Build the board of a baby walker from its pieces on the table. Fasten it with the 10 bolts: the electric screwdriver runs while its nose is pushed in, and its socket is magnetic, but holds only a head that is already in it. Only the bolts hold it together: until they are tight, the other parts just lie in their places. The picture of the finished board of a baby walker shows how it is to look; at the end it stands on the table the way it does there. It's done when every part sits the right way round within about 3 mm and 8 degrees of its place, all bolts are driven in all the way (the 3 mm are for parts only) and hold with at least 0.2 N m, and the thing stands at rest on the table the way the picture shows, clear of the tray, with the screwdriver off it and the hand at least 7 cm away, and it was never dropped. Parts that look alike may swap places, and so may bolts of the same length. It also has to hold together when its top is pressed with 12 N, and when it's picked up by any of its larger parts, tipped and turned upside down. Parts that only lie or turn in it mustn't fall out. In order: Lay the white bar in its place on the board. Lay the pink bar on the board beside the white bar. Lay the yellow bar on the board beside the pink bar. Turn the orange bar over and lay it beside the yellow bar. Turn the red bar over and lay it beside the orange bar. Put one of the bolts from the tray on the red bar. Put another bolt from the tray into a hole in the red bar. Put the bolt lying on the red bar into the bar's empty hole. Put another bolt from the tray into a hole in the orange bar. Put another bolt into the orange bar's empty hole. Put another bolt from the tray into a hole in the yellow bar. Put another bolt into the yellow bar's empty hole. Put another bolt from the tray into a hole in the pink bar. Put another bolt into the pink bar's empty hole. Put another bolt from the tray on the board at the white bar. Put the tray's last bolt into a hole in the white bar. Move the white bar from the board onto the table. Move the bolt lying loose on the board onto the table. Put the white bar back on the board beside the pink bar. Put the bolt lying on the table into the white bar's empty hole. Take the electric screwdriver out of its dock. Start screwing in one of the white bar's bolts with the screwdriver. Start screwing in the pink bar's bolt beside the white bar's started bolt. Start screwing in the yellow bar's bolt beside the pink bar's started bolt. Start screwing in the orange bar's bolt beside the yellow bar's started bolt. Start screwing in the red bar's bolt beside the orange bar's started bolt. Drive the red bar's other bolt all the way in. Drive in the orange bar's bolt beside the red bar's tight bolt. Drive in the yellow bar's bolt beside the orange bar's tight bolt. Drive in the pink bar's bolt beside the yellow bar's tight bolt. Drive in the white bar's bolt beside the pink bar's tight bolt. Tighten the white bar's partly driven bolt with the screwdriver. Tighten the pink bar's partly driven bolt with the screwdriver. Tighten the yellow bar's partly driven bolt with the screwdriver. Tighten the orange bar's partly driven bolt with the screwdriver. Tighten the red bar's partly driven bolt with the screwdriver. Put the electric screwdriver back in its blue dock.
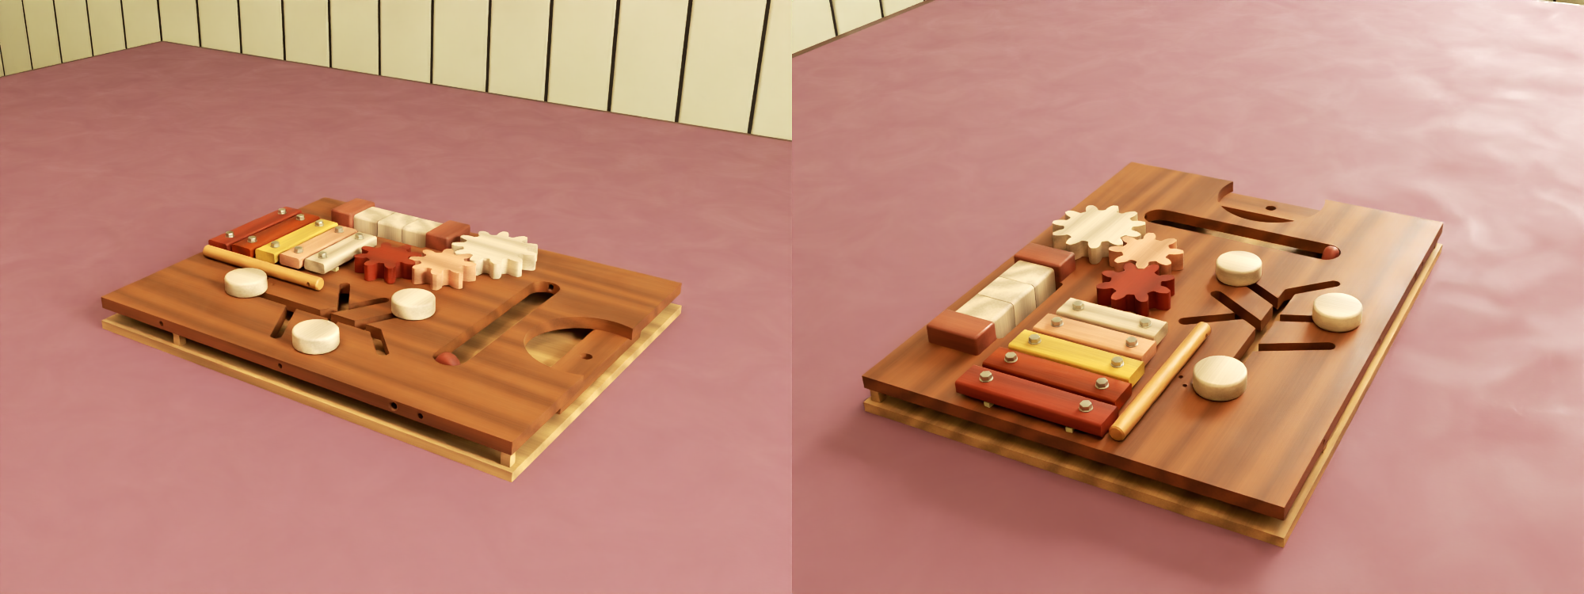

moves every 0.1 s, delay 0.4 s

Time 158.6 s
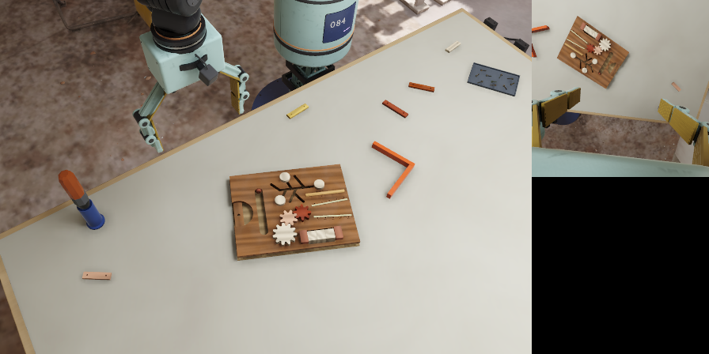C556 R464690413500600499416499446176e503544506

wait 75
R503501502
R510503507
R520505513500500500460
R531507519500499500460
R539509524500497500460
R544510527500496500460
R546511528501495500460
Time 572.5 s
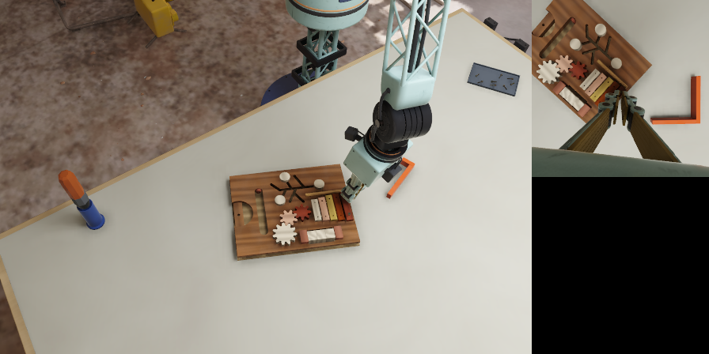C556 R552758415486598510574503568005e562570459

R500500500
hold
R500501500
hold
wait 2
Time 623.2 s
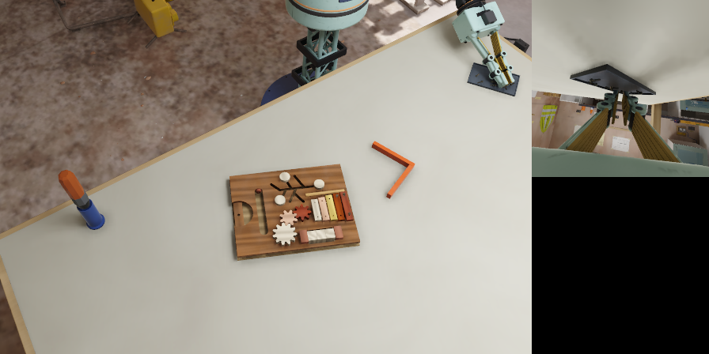C556 R684768526535539415592500538010e716633590

R500501500500500500495
R499499500
hold
R501501499
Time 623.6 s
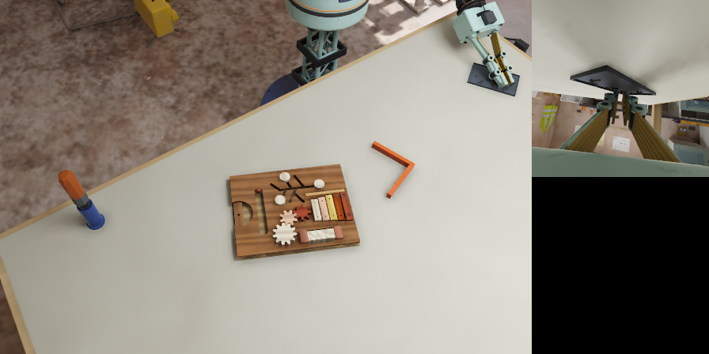C556 R684769526535539415593500538006e716634590

hold
R500501500
hold
hold
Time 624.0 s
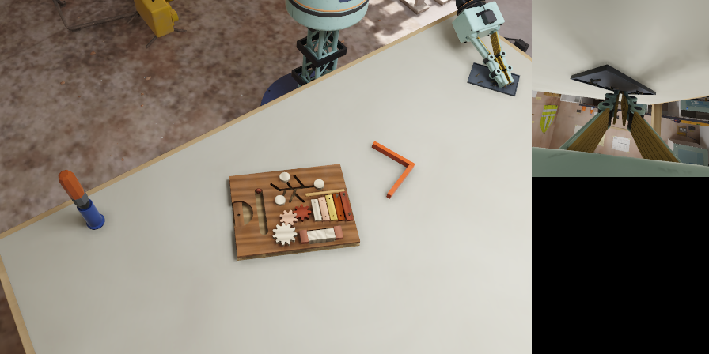C556 R684768526535539415593500538006e716633590

hold
hold
hold
hold
hold
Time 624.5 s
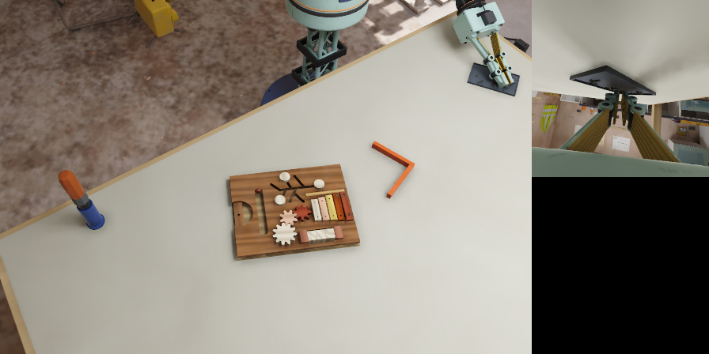C556 R684769526535539415593500538006e716634590

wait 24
R499497499
R497489498501501500500
R492482492502503501500
R480480481504506501500
R469484471506510501500
R463489467509514499500
R464493469510516498500
R468495472511516497500
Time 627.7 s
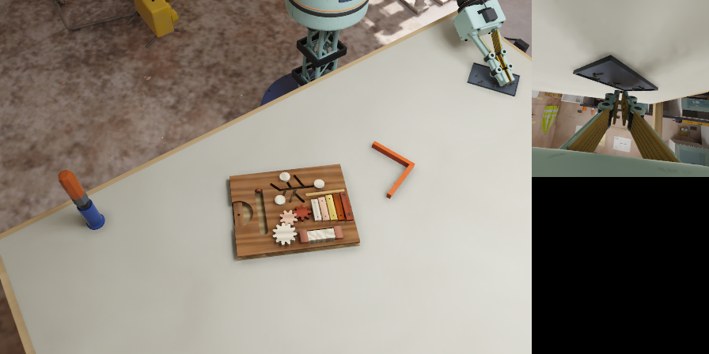C556 R682765525533540415593500536006e715629588

R471496475512516496500
R472496475512517495500
R473497475512517495500
R474498475512517494500
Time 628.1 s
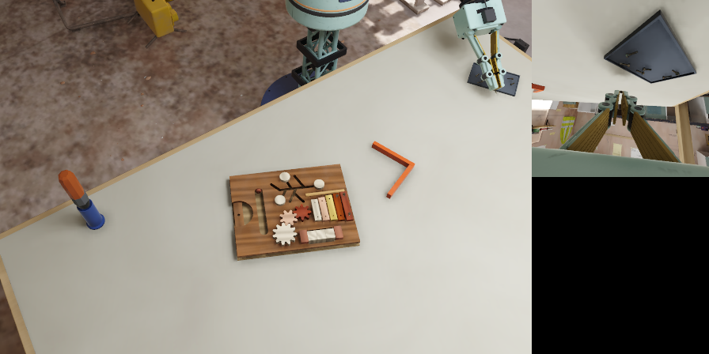C556 R670760514522548415597496523006e711615568

R473498475512517494500
R473497476511516494500
R474497476511516494500
R474498476511516493500
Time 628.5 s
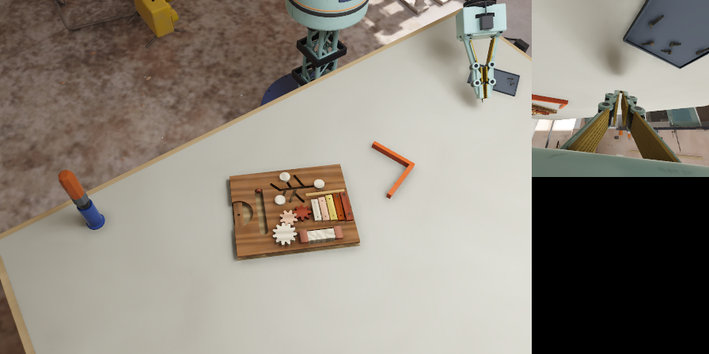C556 R657758502506561421599486496006e701600548

R473499474510517492500
R471498474510517492500
R471497474510517492500
R470496473510516492500
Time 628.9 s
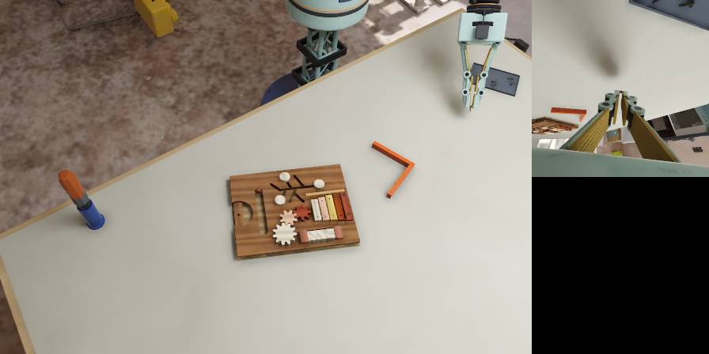C556 R646757492495572431594480472006e687586527

R470496473509516492500
R470496473509516492500
R470497473508517492500
R469498472508517492500
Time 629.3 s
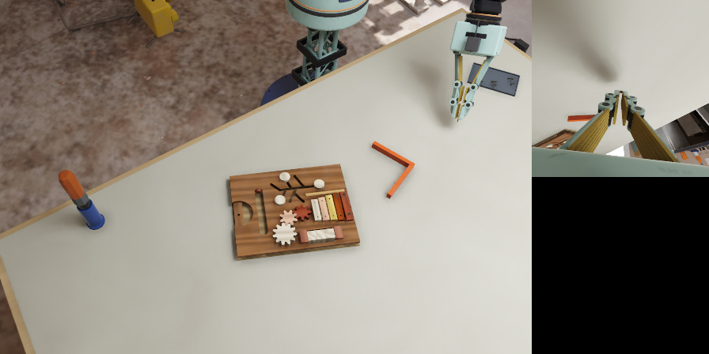C556 R636757483489580441583475450006e668574508

R467499472508516491500
R466498471508516491500
R464497471508516491500
R464497470508516491500
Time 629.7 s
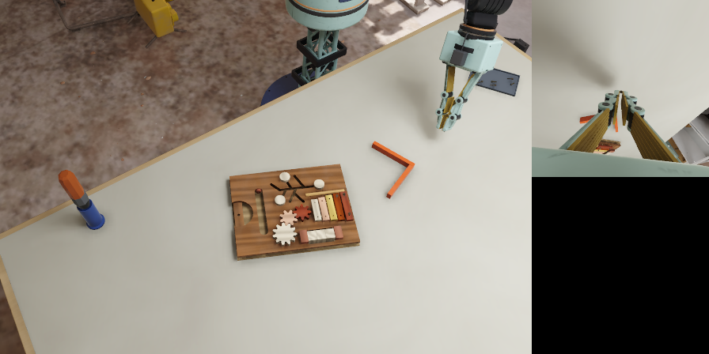C556 R624756472486588454566474429006e645563493

R462497468508517490500
R461497466508517490500
R460497465508516491500
R459499463507515491500
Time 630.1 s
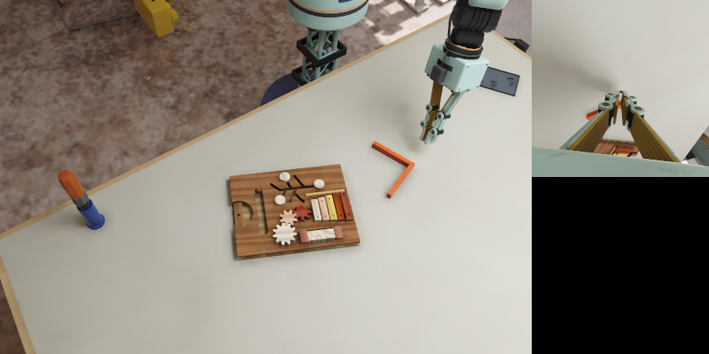C556 R609755459488594469541476412006e620557480

R458499462507515491500
R456500462507515491500
R457498461507514490500
R458497460506513490500
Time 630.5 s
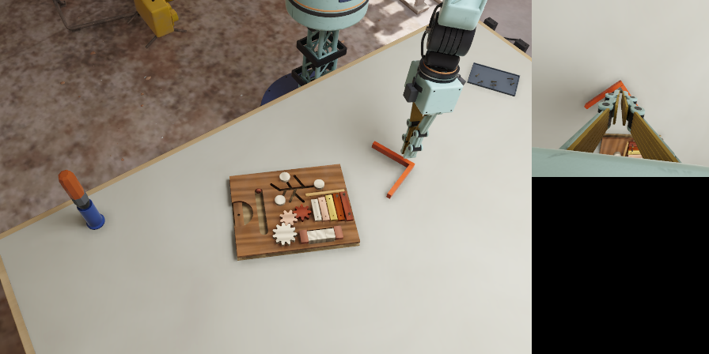C556 R593754446495598482516483403006e593554472

R458496460505512490500
R457497462504511492500
R456499464503509493500
R458500466501508495500
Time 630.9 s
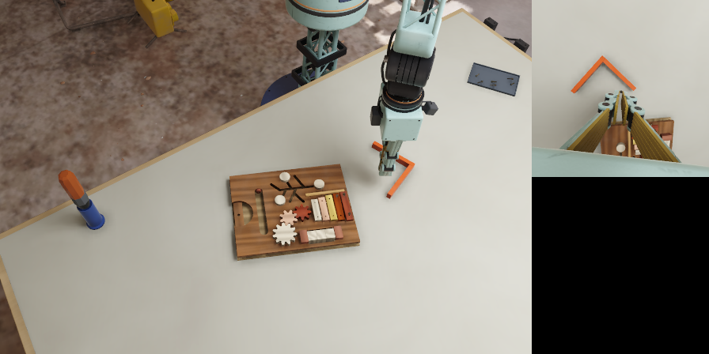C556 R577754433504600492496492400006e567556466

R463501469499507497500
R470504475497505499500
R479508482497503500500
R489512490
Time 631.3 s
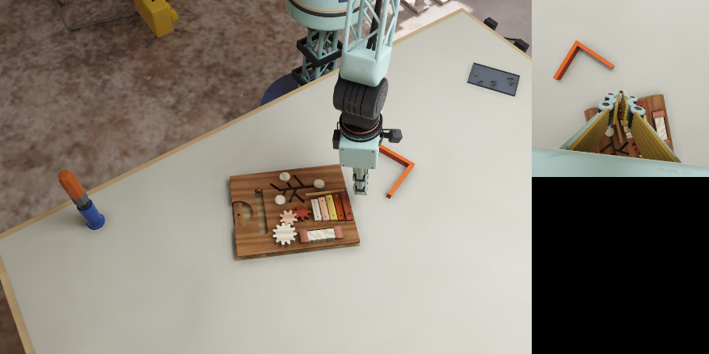C556 R559753417516599499479502402006e545562462

R497513497
hold
hold
hold
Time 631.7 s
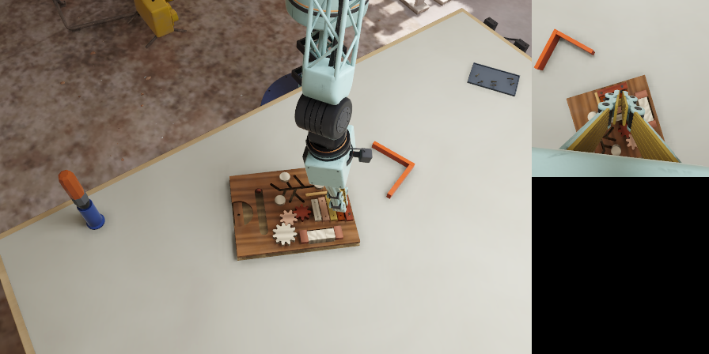C556 R544754406520598498471504404006e534568460

hold
hold
hold
hold
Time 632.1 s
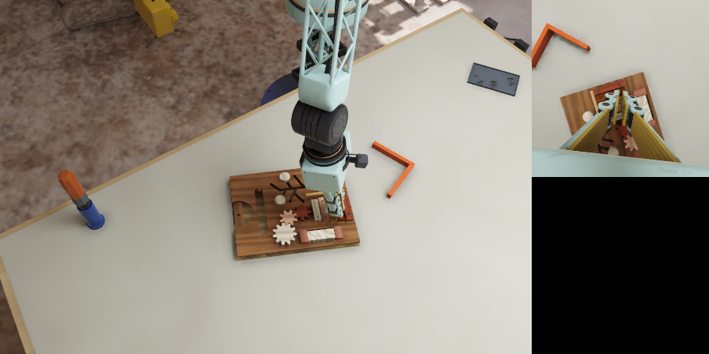C556 R543758404520598497470503405006e533570459

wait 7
R500501500
R500501500500500501500
R500501500
R500501500
R500502500
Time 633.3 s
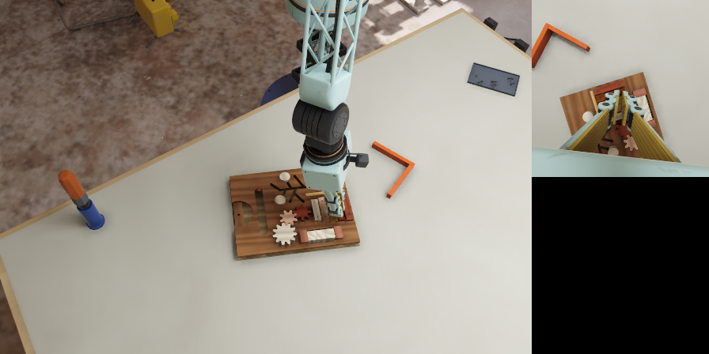C556 R543758404520598497470503405006e533570460

R500502500
hold
hold
hold
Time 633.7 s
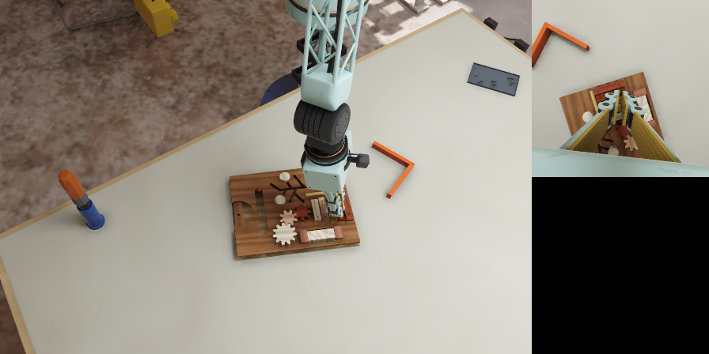C556 R543758404519598497470502405006e534570459

hold
R500501500
hold
hold
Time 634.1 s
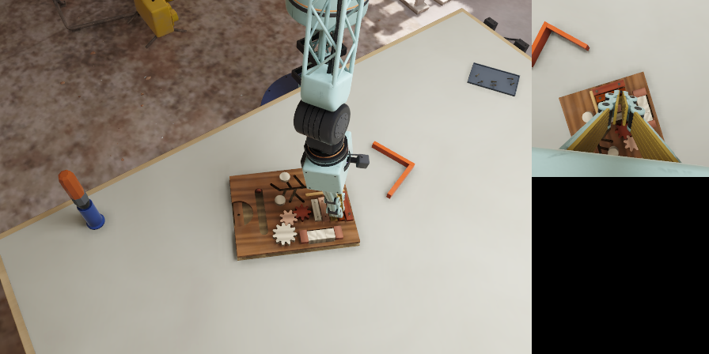C556 R543759404519598496470502405006e534571459

hold
hold
hold
hold
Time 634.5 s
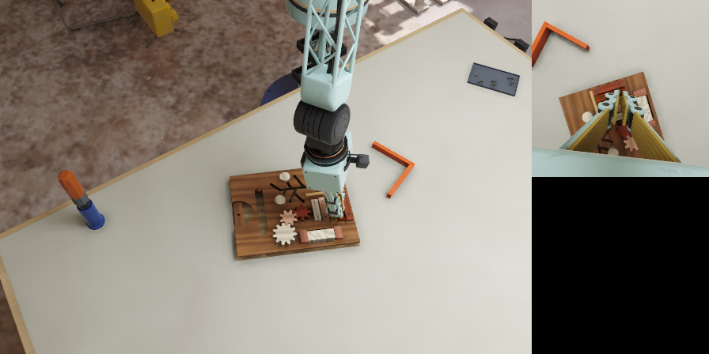C556 R543759404519598496470502405006e534571459

R500500500
hold
R500501500
hold
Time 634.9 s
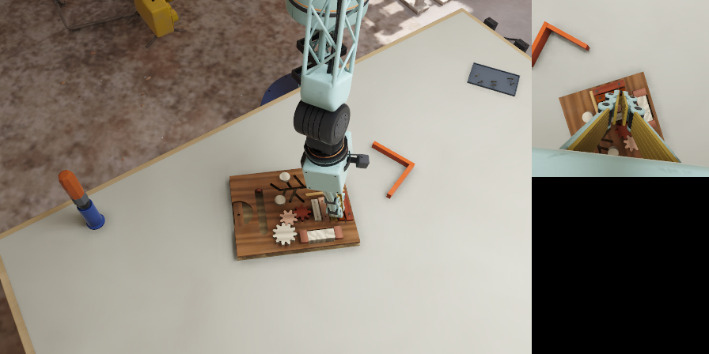C556 R543759404519598496470502405006e534571459

hold
hold
hold
hold
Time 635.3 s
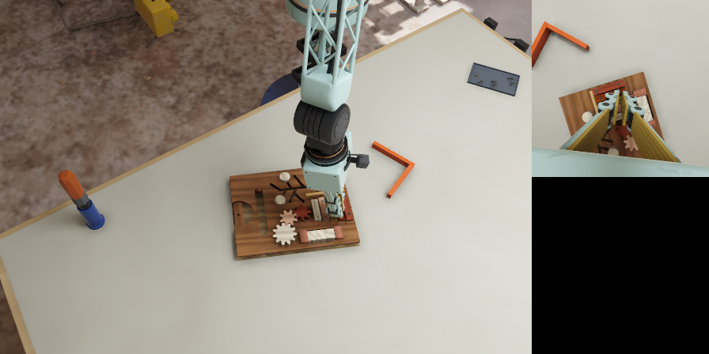C556 R543759404519598496470502405006e534571459

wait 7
R500499500
R500498500499500499500
R500499500
R499501500
hold
hold
hold
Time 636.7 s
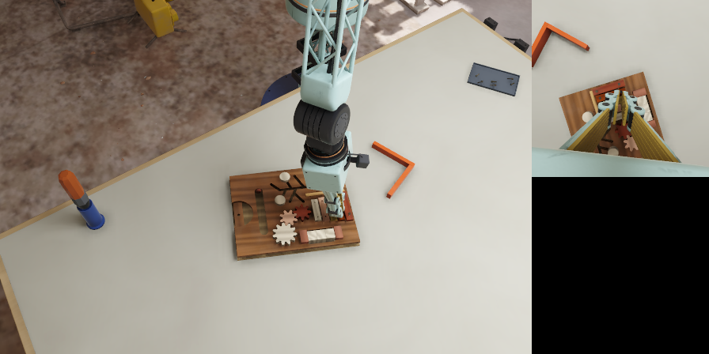C556 R543758404519598496470502405006e533570459

R500501500
hold
hold
hold
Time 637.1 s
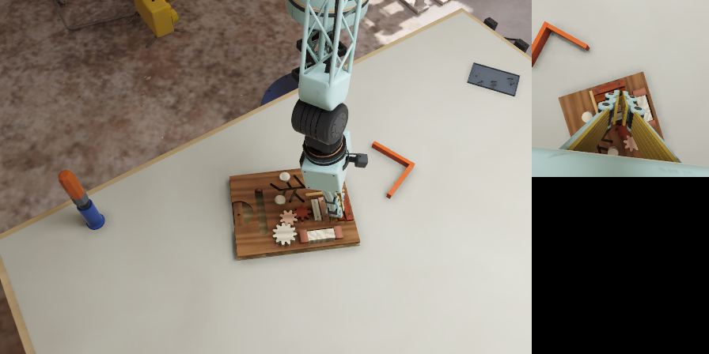C556 R542759404520598496470502405006e533571459

R500501500
hold
hold
hold
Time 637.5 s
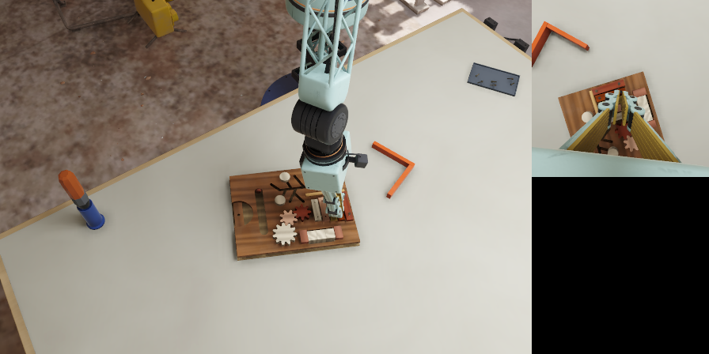C556 R542759404520598496470502405006e533571459

hold
R500501500
hold
R500501500
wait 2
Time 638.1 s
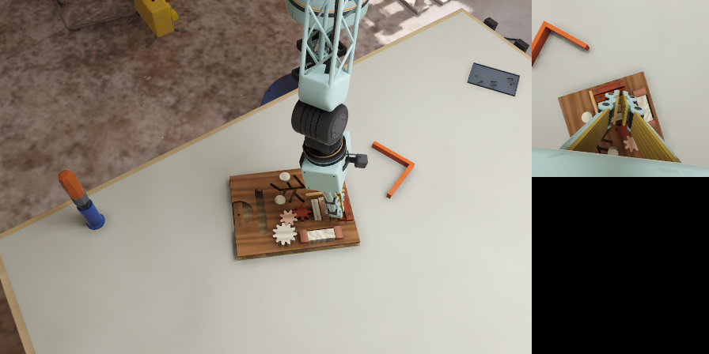C556 R542759404520598496470502405006e533571459

R500501500
hold
hold
hold
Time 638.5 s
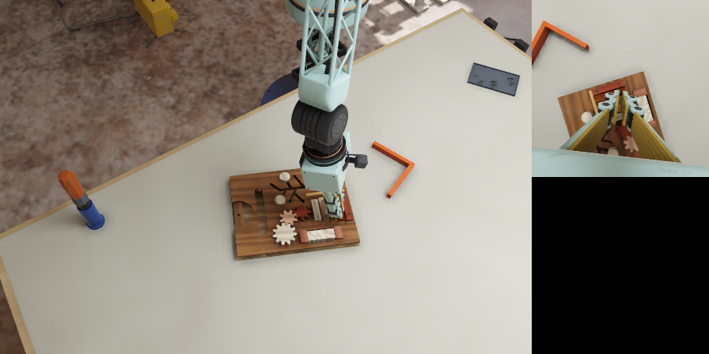C556 R542759404520598496470502405006e533571459

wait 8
R500499500500500501500
hold
R501499500500500501505
hold
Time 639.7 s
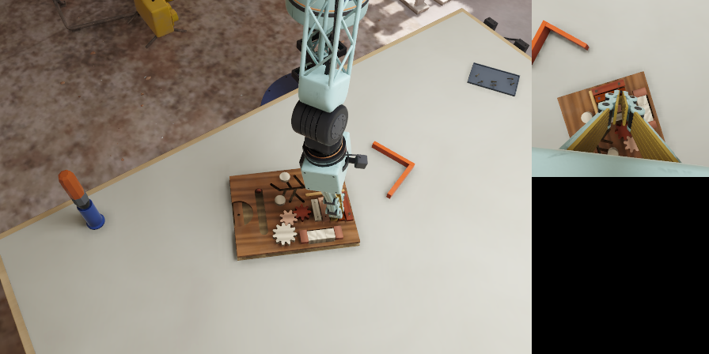C556 R542760404520598496470502405006e533571459

hold
hold
hold
hold
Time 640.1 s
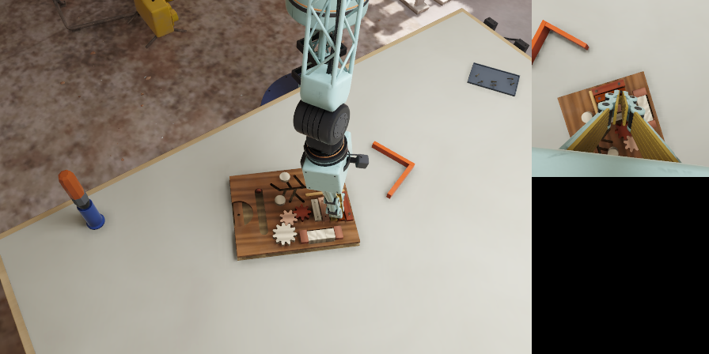C556 R543759404519598496470501405006e534571459

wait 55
R500497500
R501488501
R504478504500500500539
R514470512501499500500
R524471521503499499500
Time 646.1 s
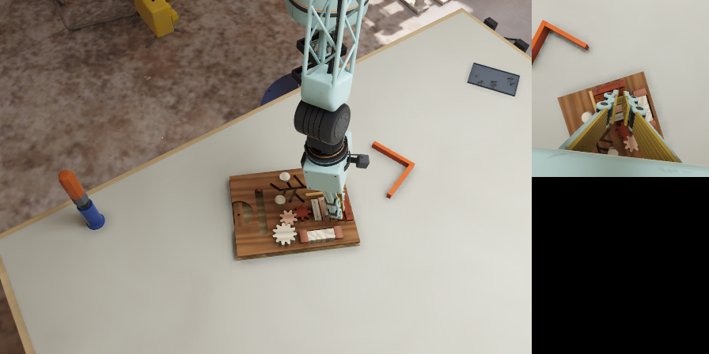C556 R543759404518598496470501405011e534571459

R533476529507498499500
R537484534510498500500
R540492536513499500500
R542496538515499501500
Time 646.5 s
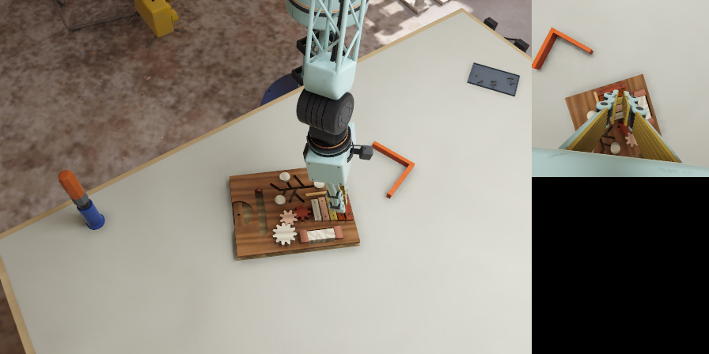C556 R545752406519598495471501404016e535564462

R541498538515498502500
R541499538515497504500
R542500539515497506500
R543501538515496507500
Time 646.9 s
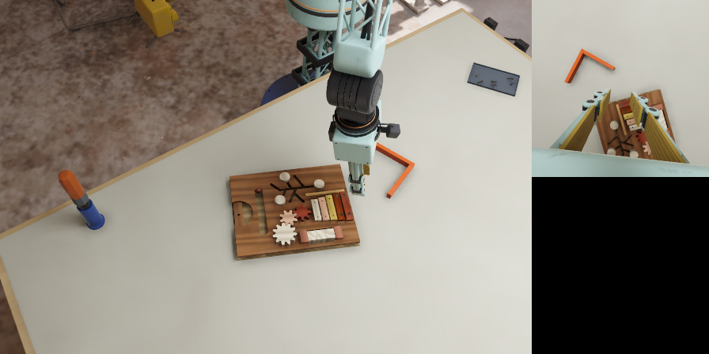C556 R559744419519598506472511405050e546556465

R543501538514495509500
R542500539513495510500
R542501541512494512500
R542503541511493513500
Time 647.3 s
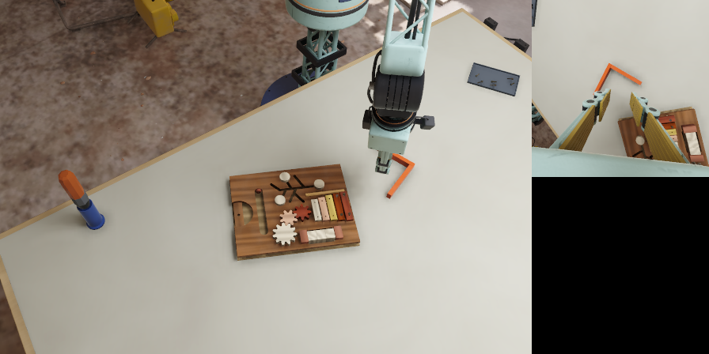C556 R576743435513596524473527408050e562556465

R543504540510492514500
R543504539508491515500
R543503538506490516500
R543502537504490517500
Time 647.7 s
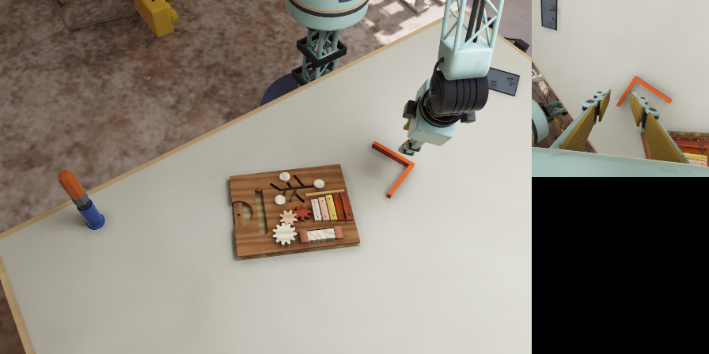C556 R594743450498591540475539411050e584560466

R541501536502490517500
R539501537501489517500
R537500537500488516500
R536501536498488516500
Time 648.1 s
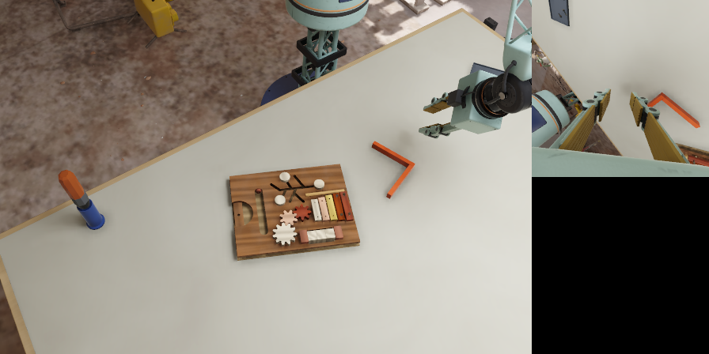C556 R610745465478585548476543413050e613567472

R535502534497488515500
R534503534496488515500
R532503533494488514500
R531502533493488514500
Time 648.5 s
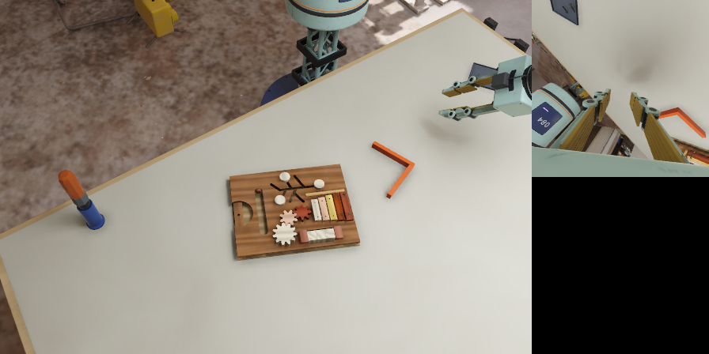C556 R628745482449574543481539410050e642575485

R531502533492487513500
R531504532491487513500
R530505531490487512500
R529506531490486511500
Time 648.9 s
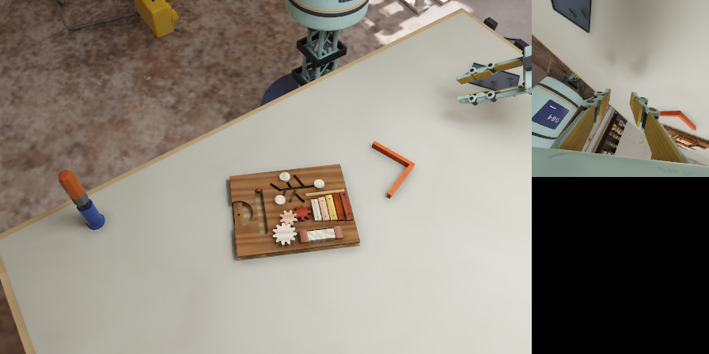C556 R641746495430565530488531406050e668584503

R531509533490486509500
R532514535490486508500
R531519534491487506500
R528525529493489505500
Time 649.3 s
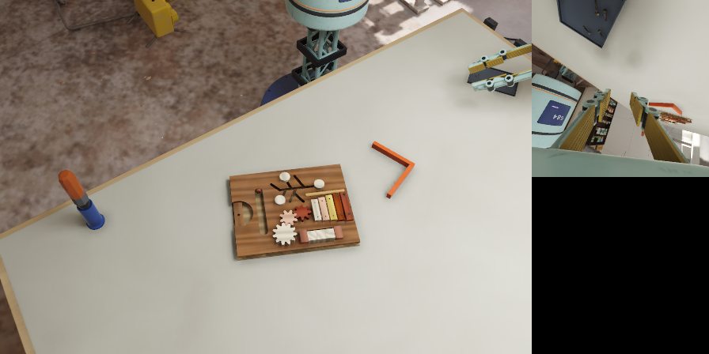C556 R655748510414551506502516401050e689594526

R519528520496492503500
R509528511498496501500
R502523504
R499516500
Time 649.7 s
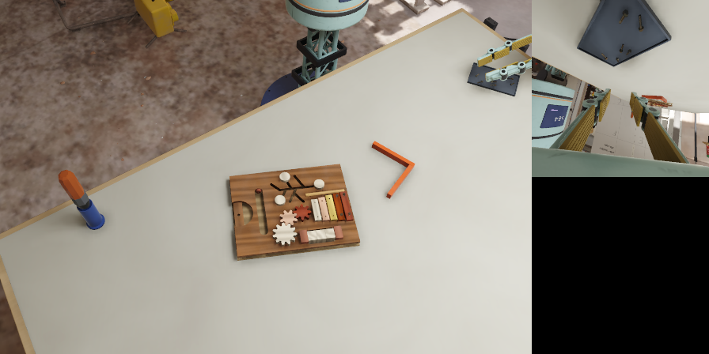C556 R666752522410541485518505402050e704608551

R499508499
hold
hold
hold
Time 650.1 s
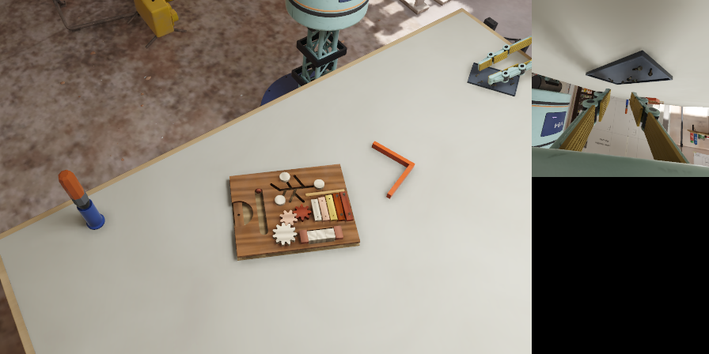C556 R673763530410536474528500404050e709622562

hold
hold
hold
hold
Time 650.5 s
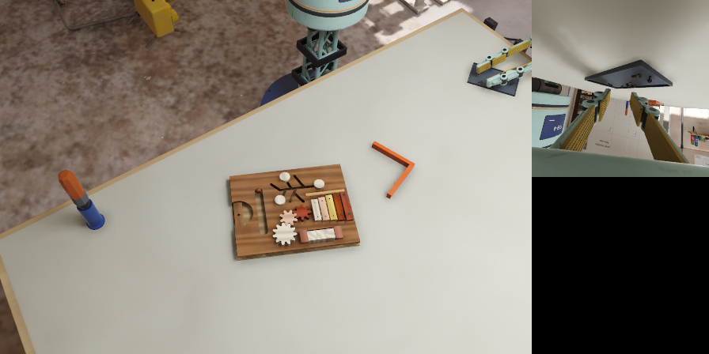C556 R673765530410537474527500404050e709623561

hold
hold
hold
hold
hold
R500501500500500500463
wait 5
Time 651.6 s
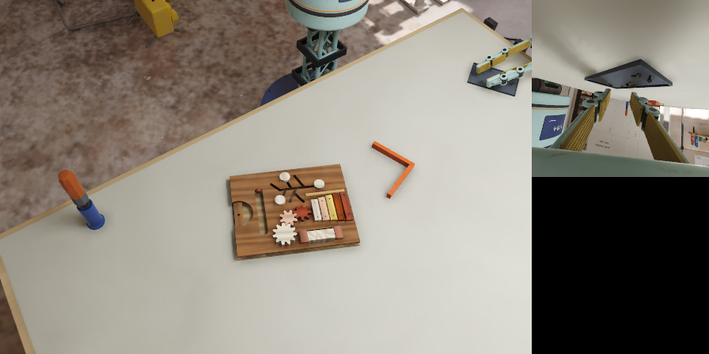C556 R673766529411537475527500404050e709623561

hold
hold
R499502499500499500500
R499504499
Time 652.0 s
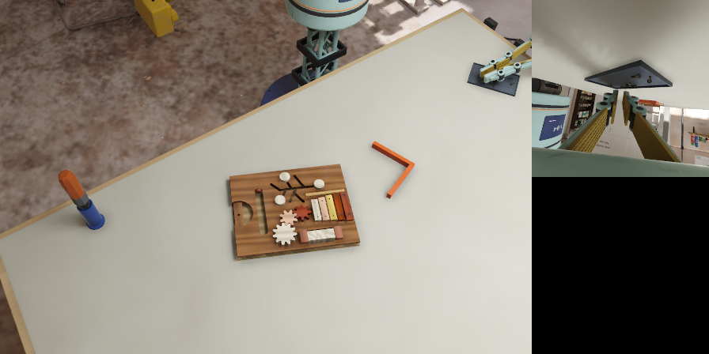C556 R673766529411537475527500404013e709623561

R499504500
R500503500
R500502500
hold
R500501500500500500494
